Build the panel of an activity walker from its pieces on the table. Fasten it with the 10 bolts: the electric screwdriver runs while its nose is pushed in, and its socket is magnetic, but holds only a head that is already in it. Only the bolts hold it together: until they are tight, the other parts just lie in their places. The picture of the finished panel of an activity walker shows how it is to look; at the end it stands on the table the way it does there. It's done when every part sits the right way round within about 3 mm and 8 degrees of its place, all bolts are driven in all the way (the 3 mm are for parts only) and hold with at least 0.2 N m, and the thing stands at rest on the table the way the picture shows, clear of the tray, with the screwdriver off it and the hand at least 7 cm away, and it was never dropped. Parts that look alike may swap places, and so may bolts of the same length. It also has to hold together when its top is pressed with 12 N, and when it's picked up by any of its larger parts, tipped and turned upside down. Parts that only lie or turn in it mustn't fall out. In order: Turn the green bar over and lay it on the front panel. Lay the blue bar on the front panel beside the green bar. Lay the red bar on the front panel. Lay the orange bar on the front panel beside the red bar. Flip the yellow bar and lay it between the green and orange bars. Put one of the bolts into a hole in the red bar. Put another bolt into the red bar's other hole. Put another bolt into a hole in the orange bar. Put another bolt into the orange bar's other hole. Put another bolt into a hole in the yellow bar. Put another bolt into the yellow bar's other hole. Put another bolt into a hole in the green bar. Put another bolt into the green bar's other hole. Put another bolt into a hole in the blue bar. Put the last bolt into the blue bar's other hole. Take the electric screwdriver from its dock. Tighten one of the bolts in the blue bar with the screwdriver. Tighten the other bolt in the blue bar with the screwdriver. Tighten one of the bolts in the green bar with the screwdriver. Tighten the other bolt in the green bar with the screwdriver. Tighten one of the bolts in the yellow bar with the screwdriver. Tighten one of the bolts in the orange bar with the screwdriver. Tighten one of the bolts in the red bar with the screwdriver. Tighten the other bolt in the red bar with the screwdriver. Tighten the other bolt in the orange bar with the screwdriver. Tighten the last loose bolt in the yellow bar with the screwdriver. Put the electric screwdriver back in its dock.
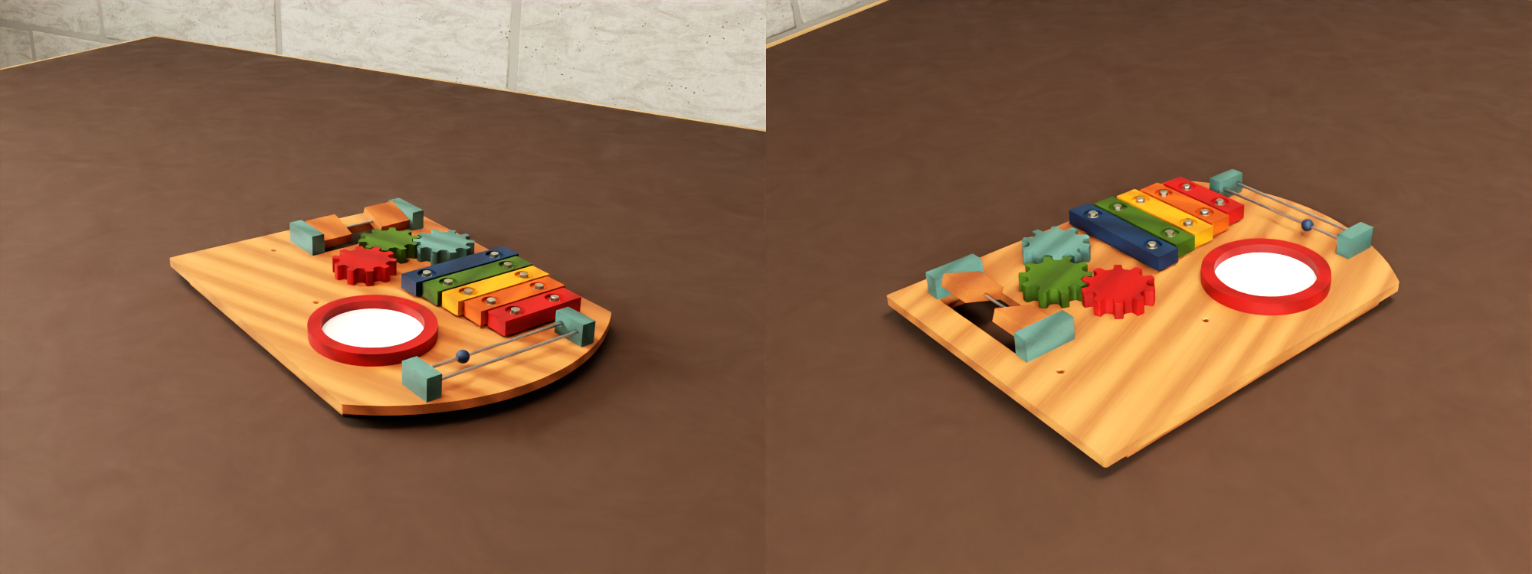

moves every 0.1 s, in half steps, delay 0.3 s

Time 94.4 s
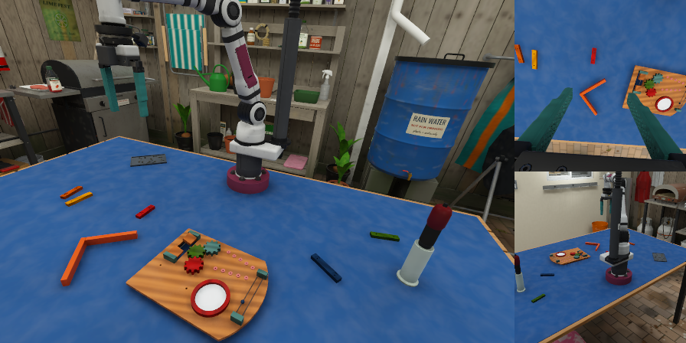C527 R424541391500600500594500466080

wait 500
R502500500
R511504494502502498500
R523508489501506496497
R542514480503510494500
R559520472505514493493
R576524465507518491500
R588526464506522487497
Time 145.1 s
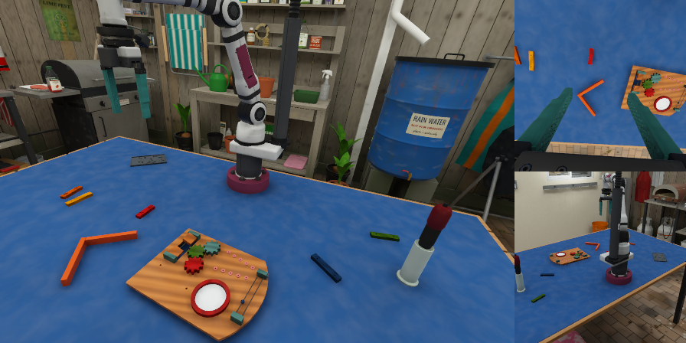C527 R426542389502600501593498464080

R592530463506522487500
R594530465506522487497
R595530469506522485500
R595530473506520485497
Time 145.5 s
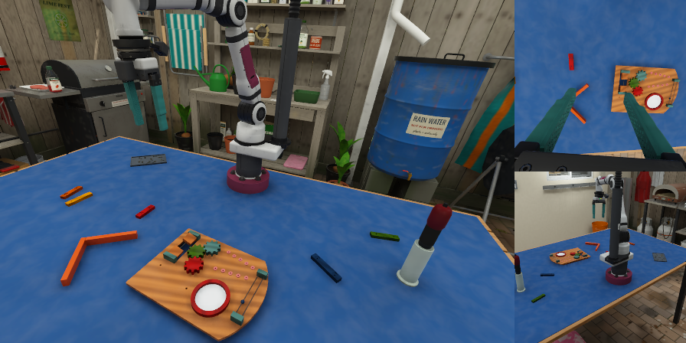C527 R442547382509600505588495452070

R595530473506520487500
R597530475504520487497
R598532477504520487500
R596532479506520487497
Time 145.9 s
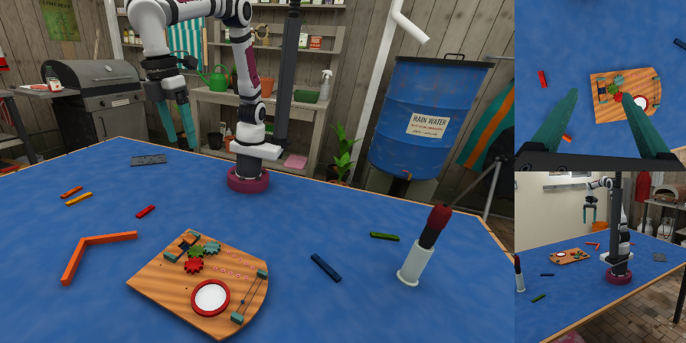C527 R463553376518598508578491438064

R599532483506520485500
R599532485504520485497
R597532487504520487500
R596532491504520487497
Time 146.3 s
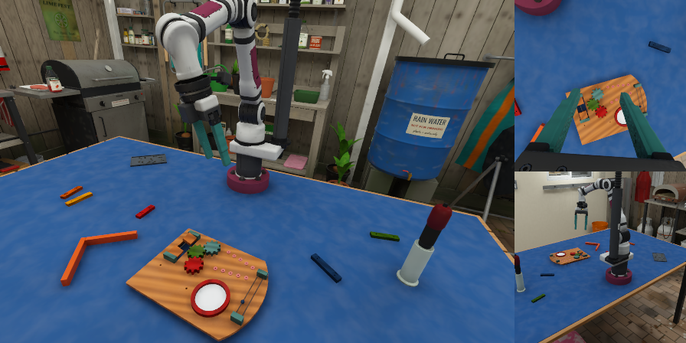C527 R484560370527596510567489427058

R596532493504520487500
R598534495504520487500
R599534499506520487500
R597534501506520487495
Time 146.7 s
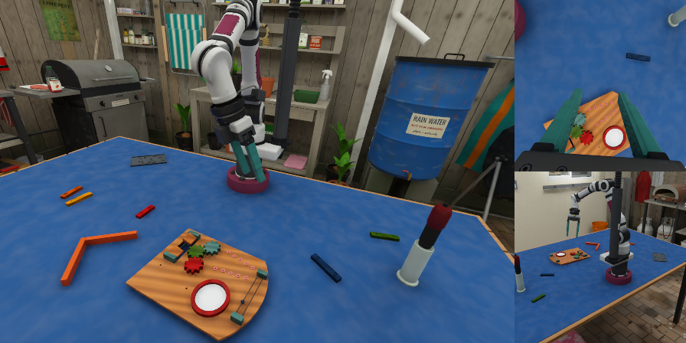C527 R505567368536593510555487417052

R597536503504520487500
R596536505504520487497
R594536507504518487500
R594536509504518487497
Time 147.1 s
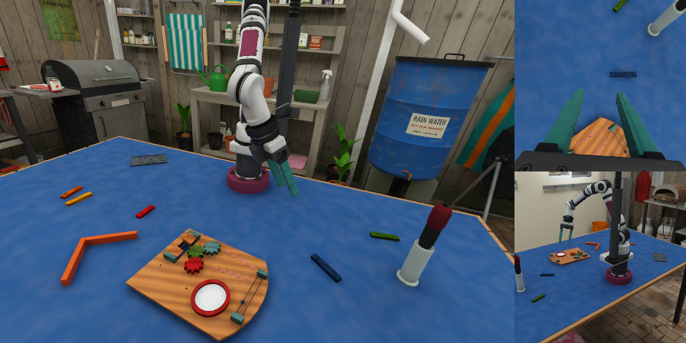C527 R526575367545589508541488410047

R596536511504520487500
R596536511504520487500
R593536516506520487500
R592538520506520487495
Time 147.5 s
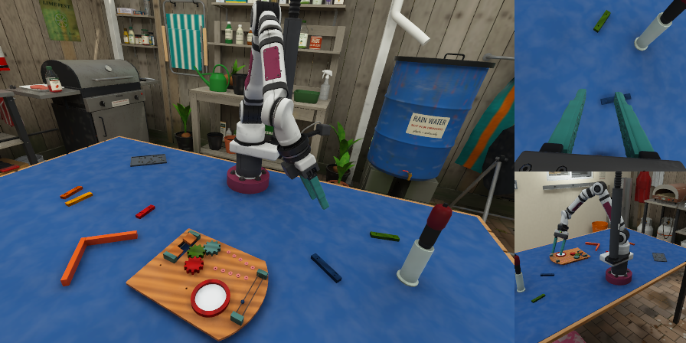C527 R547583369552585505527489404041

R590540520504518487500
R588542524504518487497
R589542528505520489500
R589540528505520489497
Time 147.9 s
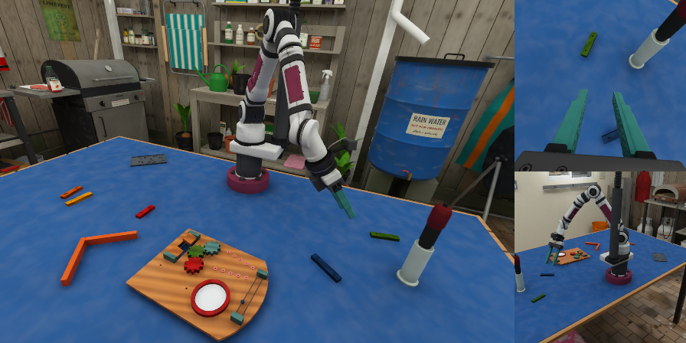C527 R568592373559580501512492401036

R585542529504518487500
R578544528504518487500
R566542523505516489500
R551538519503512492500
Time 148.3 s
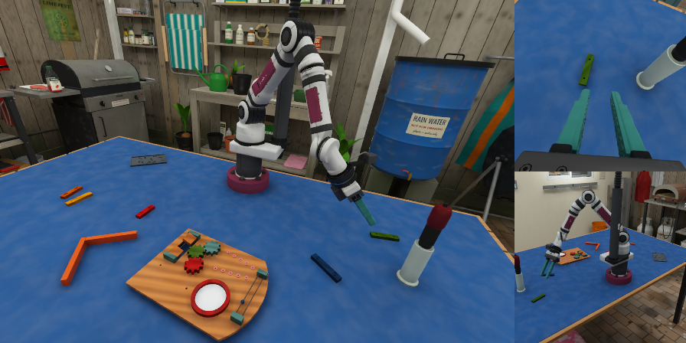C527 R587601378565576496498496400030

R532534514
R517530508500504498503
R506520503
R502512500
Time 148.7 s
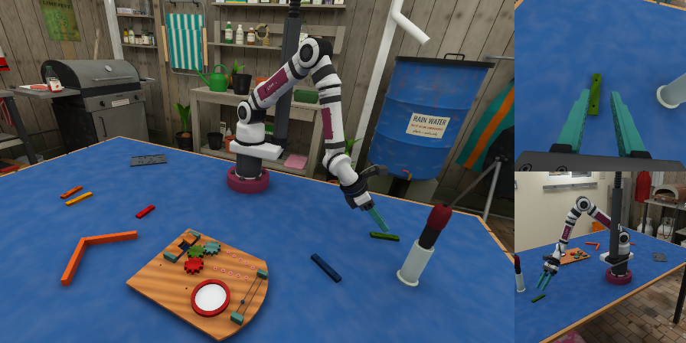C527 R602610384569572491487500401030

R500506498500500498495
hold
hold
hold
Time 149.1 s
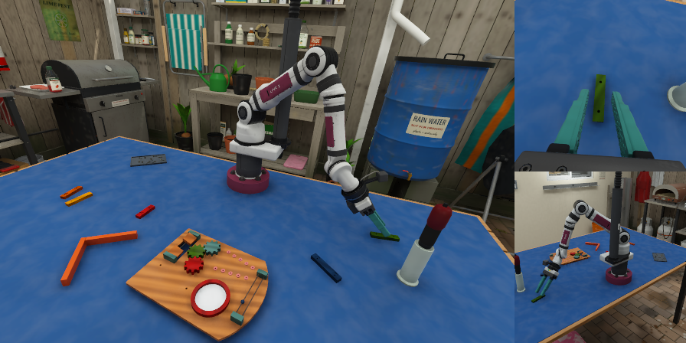C527 R604615385569571490485500401033

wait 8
R500502500
R502506502
R506510501
R508516501
R506518501500498500500
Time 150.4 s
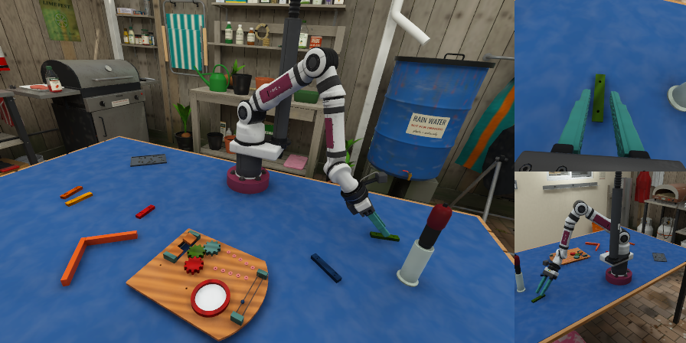C527 R604615385570571490485500401028

R506516499
R506512499
R504508499
R502504500
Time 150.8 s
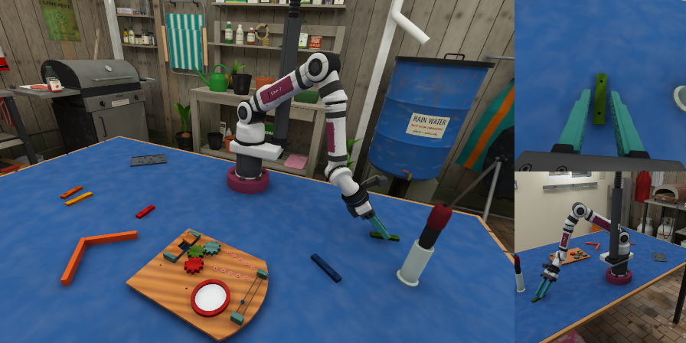C527 R605618385570571490485500401028

hold
hold
R500500500500500500478
hold
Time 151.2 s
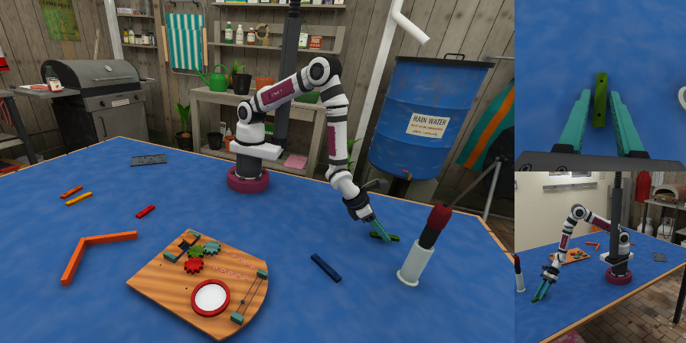C527 R606620385570571490486500401028

hold
hold
hold
hold
hold
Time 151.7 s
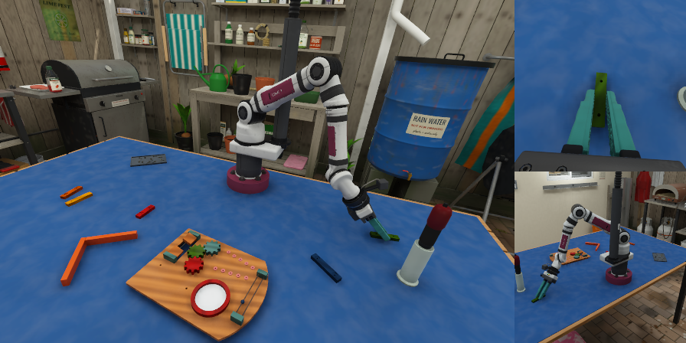C527 R606620385570571490486500401016

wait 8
R500496500
R500492500
R498480500500500502500
R494468501501500506500
R488462504502498512500
R480462505500496518500
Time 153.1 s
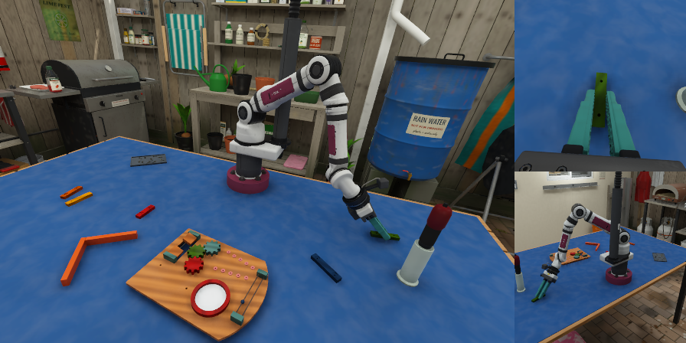C527 R606619385570571490486500401016

R475472505499496524500
R469482506500496526500
R468488504500496526500
R472492502499496524500
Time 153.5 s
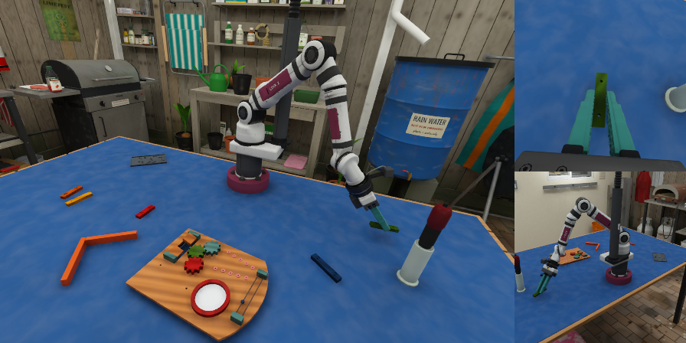C527 R603611386563578491487499401016

R474496504499496522500
R476498505501496520500
R475498505501496522500
R472498504499498522500
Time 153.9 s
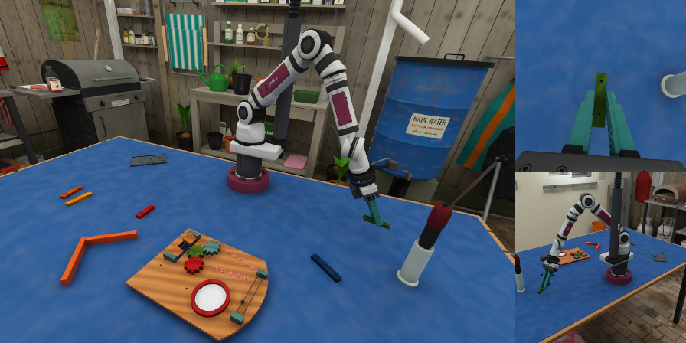C527 R596608387548588493491497400016

R468496504500496526500
R465496507500496530500
R455496508499494538500
R445494510500492546500
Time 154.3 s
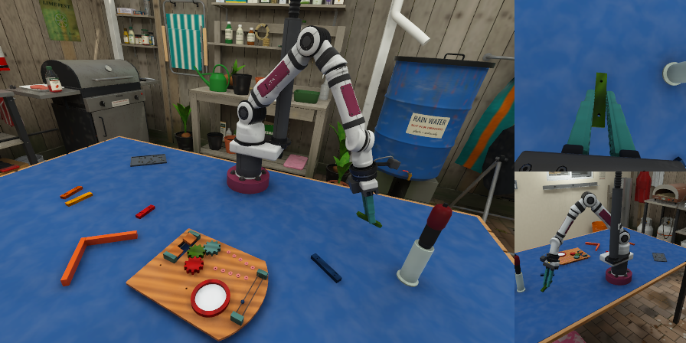C527 R591607388534594494494495400016

R433494509499492555500
R424494508498492561500
R420494509497490567500
R419492511497490569500
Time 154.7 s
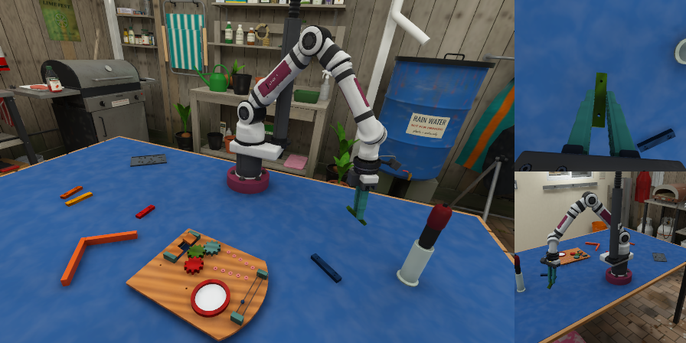C527 R581606390505600495501494400016

R423496511499490567500
R429500512500490561500
R443508510499492551500
R459514508499494538500
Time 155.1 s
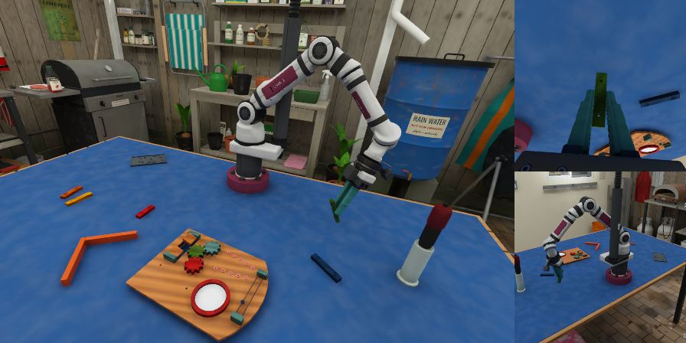C527 R564605391459591491511495401016

R475520505501496522500
R488522504501498510500
R496520503
R500514502
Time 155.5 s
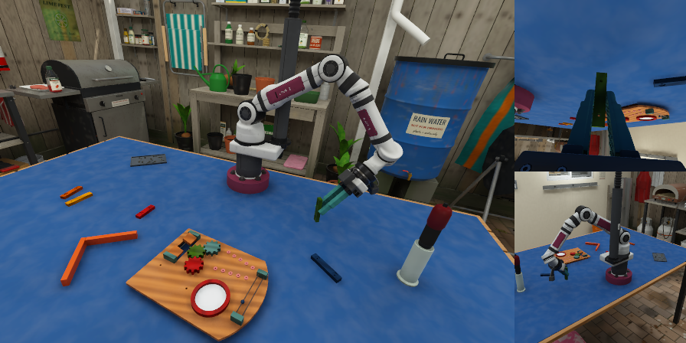C527 R553607393432573488517499402016

hold
hold
hold
hold
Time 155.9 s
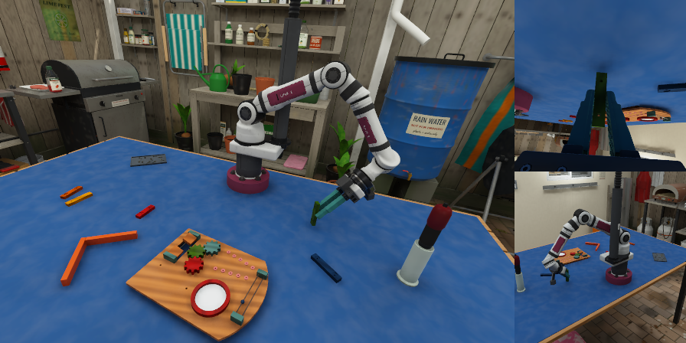C527 R552610393431571488518500402016

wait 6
R500502500
R498504498
R498506498498500500500
R500508498
R500508500
R500508500
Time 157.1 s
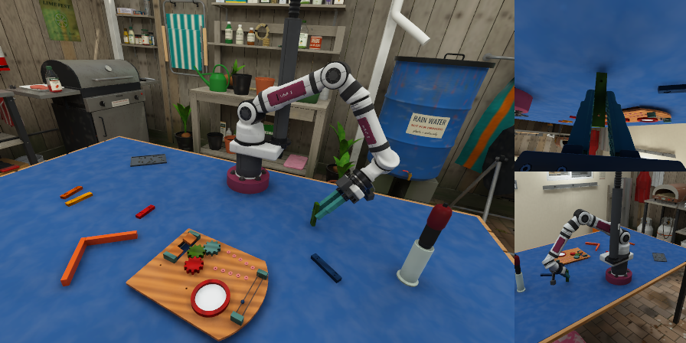C527 R552611393431571488518500402016

hold
R500502500
hold
hold
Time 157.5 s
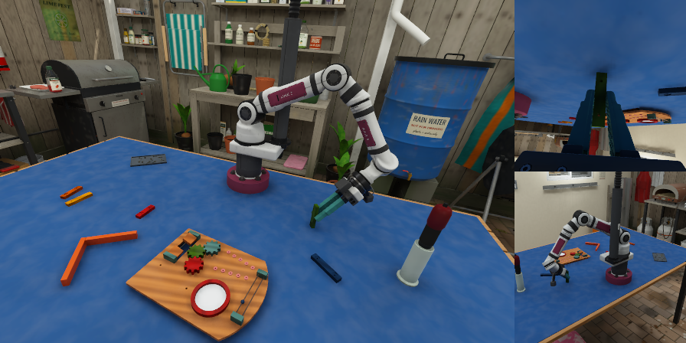C527 R552613393431571487518499402016

R500502500
hold
hold
R500502500500498500515
R500502500500498500507
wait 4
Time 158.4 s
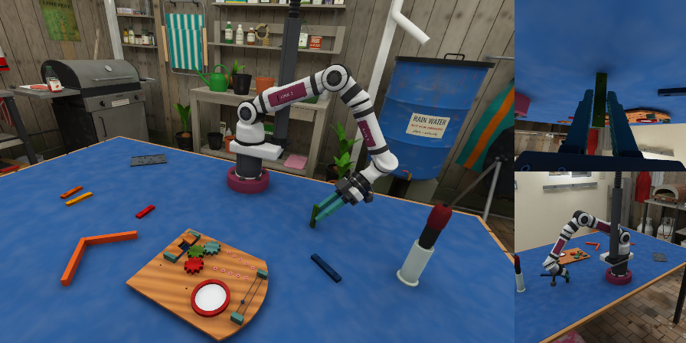C527 R552613393430571486519499402023

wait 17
R502498500
R504496501
R506492501
R512486502
R519478504
R519466504502500498500
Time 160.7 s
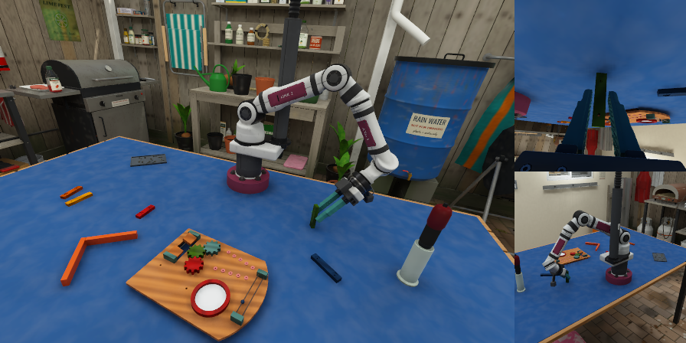C527 R552612393431571486519499402023

R517458504503502492500
R508458503503502479500
R502462502506500467504
R496470501510500454500
